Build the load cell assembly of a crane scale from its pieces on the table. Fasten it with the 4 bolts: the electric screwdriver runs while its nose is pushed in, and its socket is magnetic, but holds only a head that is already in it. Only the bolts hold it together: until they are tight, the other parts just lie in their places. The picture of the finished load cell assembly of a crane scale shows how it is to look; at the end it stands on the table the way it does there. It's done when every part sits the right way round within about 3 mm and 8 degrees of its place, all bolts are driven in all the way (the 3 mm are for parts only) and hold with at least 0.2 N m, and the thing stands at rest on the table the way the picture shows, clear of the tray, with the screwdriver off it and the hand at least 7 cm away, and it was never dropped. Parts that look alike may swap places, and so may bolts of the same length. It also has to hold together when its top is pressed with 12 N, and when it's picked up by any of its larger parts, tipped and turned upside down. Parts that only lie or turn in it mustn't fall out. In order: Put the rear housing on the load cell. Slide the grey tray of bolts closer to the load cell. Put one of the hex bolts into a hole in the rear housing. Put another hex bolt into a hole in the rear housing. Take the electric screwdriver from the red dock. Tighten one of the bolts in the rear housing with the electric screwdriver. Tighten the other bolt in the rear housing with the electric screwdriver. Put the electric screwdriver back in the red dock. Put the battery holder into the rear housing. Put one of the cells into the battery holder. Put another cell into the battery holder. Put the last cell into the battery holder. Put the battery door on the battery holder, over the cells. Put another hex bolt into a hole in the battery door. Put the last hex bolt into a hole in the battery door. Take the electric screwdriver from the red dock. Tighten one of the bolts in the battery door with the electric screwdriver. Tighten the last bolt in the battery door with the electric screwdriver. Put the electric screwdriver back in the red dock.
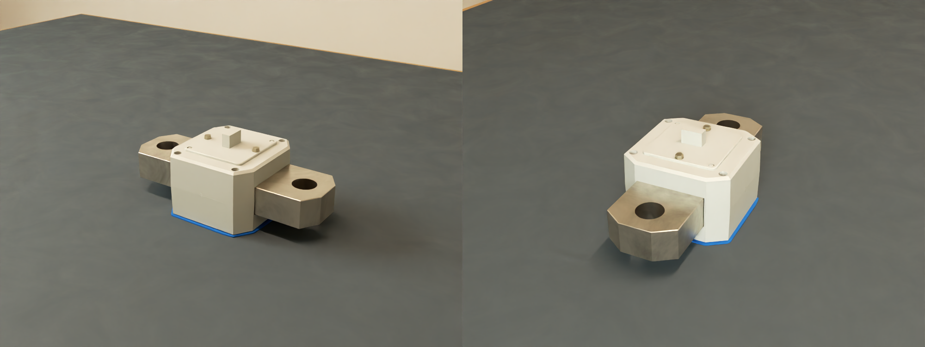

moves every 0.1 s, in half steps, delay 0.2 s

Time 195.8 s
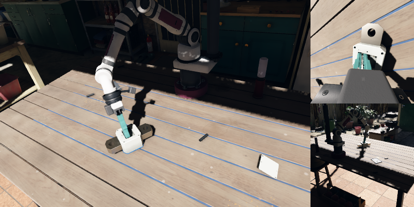C536 R455647403517592465457539582005

R500502500
R501504498
hold
hold
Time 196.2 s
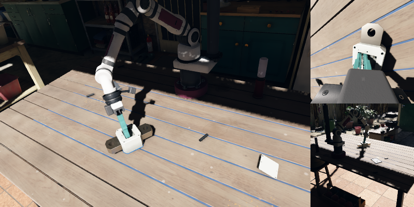C536 R455647403518592466457539582005

hold
hold
hold
hold
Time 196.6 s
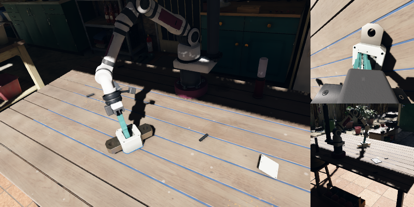C536 R455647403518592466457539582005

hold
hold
R502502499500500500514
R502502499500500500504
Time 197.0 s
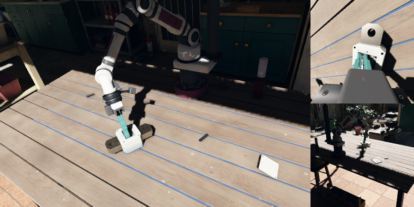C536 R455647403518592466457539582005

hold
hold
R500502500
hold
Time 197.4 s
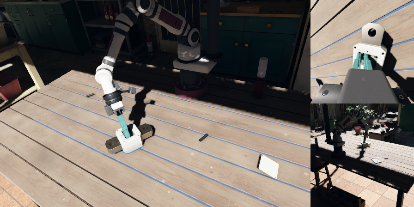C536 R456647402518592466457539582008

R501500498
R501500496
R501500496
hold
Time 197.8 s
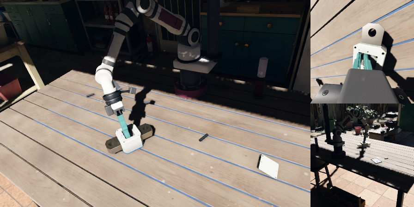C536 R456647402518592466457539582007

R501500498500500500509
R500492500
R498480501500500500515
R496474505
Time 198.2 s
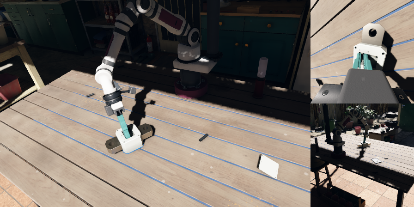C536 R456646402518592466457538582016

R496472507
R498482506
hold
hold
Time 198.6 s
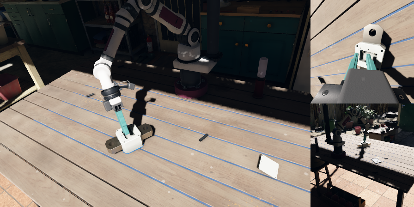C536 R455641403517592466457538582022

hold
hold
hold
hold
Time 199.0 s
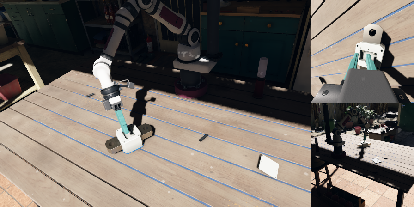C536 R455641403518592466457538582022

hold
hold
hold
hold
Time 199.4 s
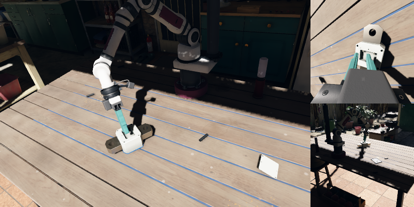C536 R455641403518592466457538582022

hold
hold
hold
hold
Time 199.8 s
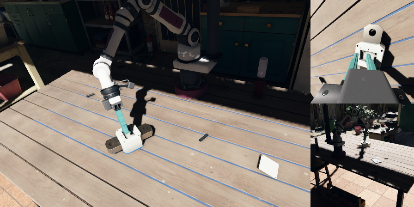C536 R455641403518592466457538582022

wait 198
R502498501
R509484498500496500500
R519468493499490502505
R536464486501480504500
R552468478500470508503
R564478473500464508500
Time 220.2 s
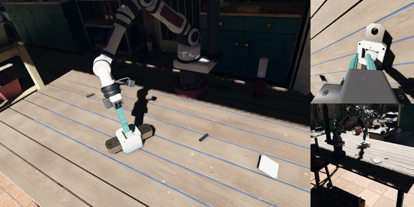C536 R458637402518593467453538580022

R572486469498464508505
R573488472498462508500
R574488476498462508500
R573490480496462505500
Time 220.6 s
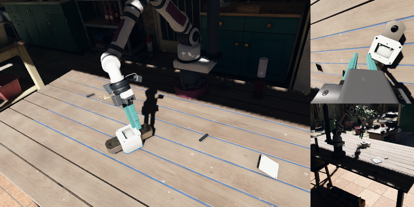C536 R471632397520594471432535565027

R572492482496464505500
R569492485494464505500
R570490488494462507504
R571488494494462507500
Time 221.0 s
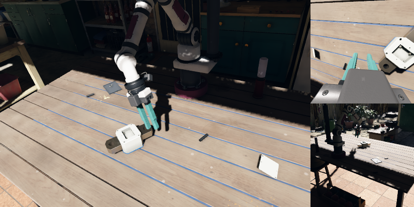C536 R486630393522594474416531544027

R571492498494462505505
R569492500494464505500
R569492500493464504500
R568490502493462502500
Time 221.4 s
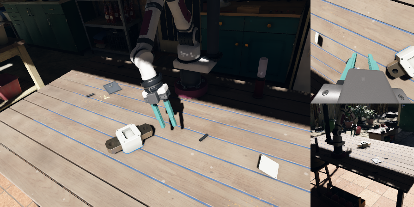C536 R501629392524594477406528518032

R566492503493462502503
R567490506493462502500
R567490507491464502500
R566490511491464502500
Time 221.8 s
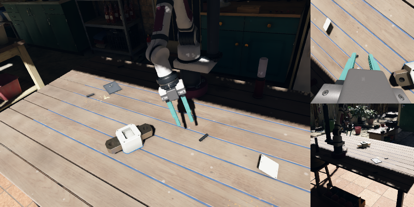C536 R515627393527594479404525490035

R565490513492464500500
R566490518492462500500
R567488520492462500504
R565488520492462498500
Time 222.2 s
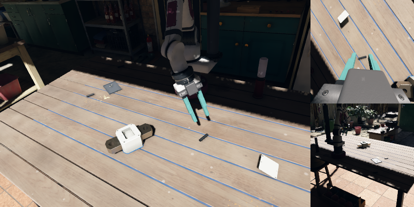C536 R529625395531593480409522464035

R563490519492464498505
R560492522492464498500
R557490525492462498500
R556492529493462496500
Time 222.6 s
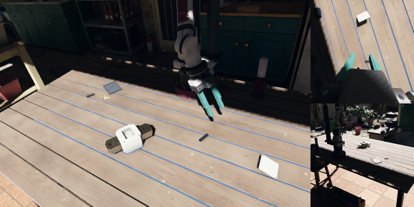C536 R542623399535592484422519440040

R558494530491464495503
R557492532492464493500
R553490533493462494500
R550490534493462494500
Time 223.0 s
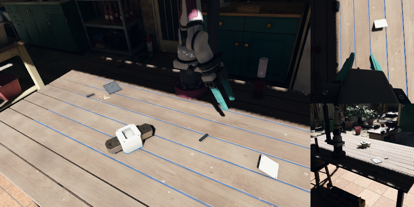C536 R554621406541590488442516420043

R551492538493462494503
R551492540493464494500
R547490539494464492500
R544488540496464493500
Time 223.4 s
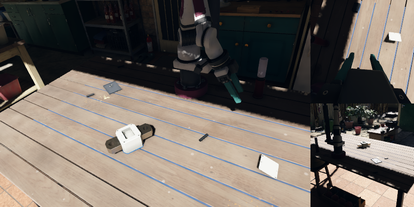C536 R565619413546589495466513407046

R542488542496462493500
R539490543497462491500
R539490545497462491504
R536488546497464491500
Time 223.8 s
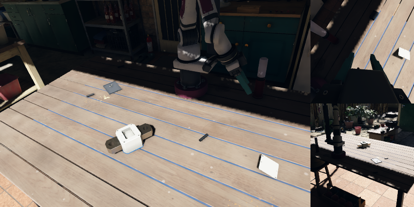C536 R574617422550586505493510401046

R534486548498464491505
R531486549498462491500
R529486550499462489500
R527488550499464489500
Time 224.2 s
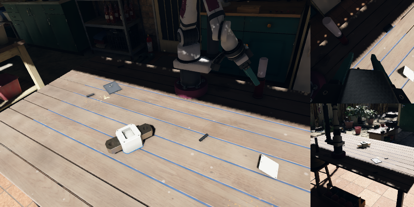C536 R581614431552584516520507402051

R527488550501464490503
R525490549501462490500
R521492550503462490500
R519496549502466492500
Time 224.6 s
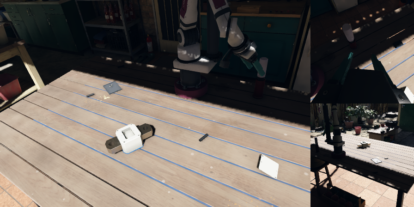C536 R587612442552580530545504411054

R521502548502470492500
R520510539502480494500
R515514525501490496500
R509510511
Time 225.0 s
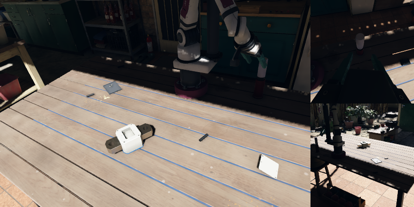C536 R591612452548577542565501424054

R503504503
hold
hold
R500500500
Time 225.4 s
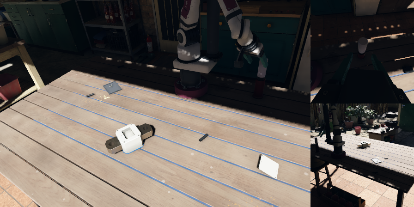C536 R593613454547577543567501425054

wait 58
R501504502
R510518509
R518534516
R525542520
R529546523
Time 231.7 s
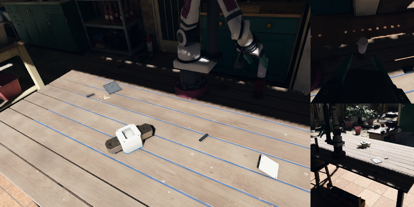C536 R594616455547577543567501425054

R530548526498500499500
R528548525
R523540520
R519528512
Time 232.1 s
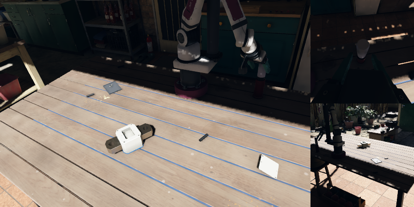C536 R600626461547577543567501426054

R510514507
R503504503
hold
R500500500500500500460
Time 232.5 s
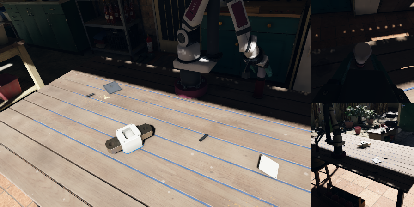C536 R603631463547577543567501426054

R500500500500500500460
R500500500500500500460
R500500500500500500460
hold
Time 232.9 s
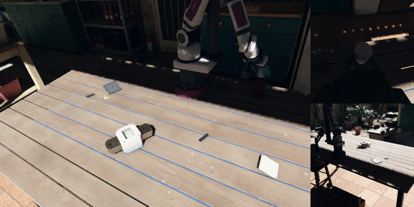C536 R603631463547577543567501426033

R503488497
R502468499
R502440501
R499414502
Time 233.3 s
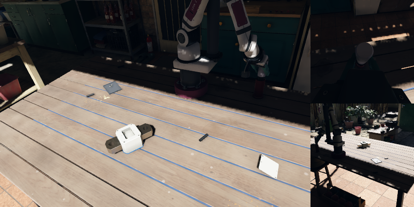C536 R603628463547577543567501426033

R499406502
R500412500
R500428500
R498444499
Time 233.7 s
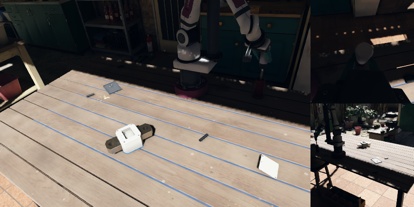C536 R603610463547577542567500425033

R500466500
R500486500
hold
hold
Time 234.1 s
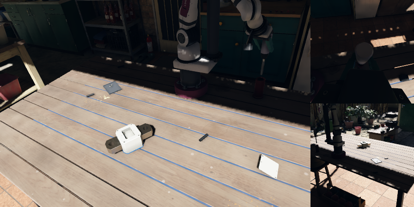C536 R603603463547577543567501426033

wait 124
R498498491501502498500
R492500471501510498500
R484502447500518500500
R474504425499526502500
